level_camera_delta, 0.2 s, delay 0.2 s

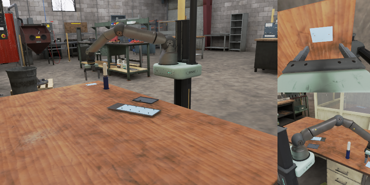R -413 387 1972, 1 100 0, 85 -1 53, 104. Base. Camera 1209, -1 26 97, 100 3 0

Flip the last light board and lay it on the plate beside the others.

R499505499500500500500
